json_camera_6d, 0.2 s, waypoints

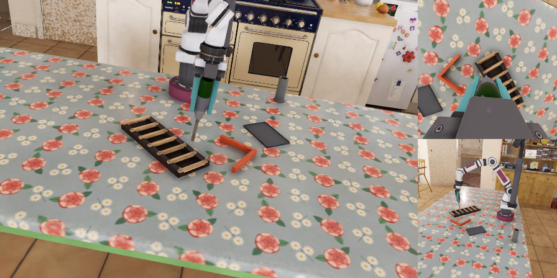R -21 -84 1046, -20 89 41, -97 -13 -18, 37. Camera 644, 12 -85 -51
{"arm": {"position": [-0.021, -0.084, 1.046], "rotation": [0.110, 0.437, -0.893, -0.974, -0.130, -0.184], "gripper": 0.037}}

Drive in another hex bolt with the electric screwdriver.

{"arm": {"position": [-0.022, -0.085, 1.046], "rotation": [0.107, 0.349, -0.931, -0.986, -0.085, -0.145], "gripper": 0.000}}
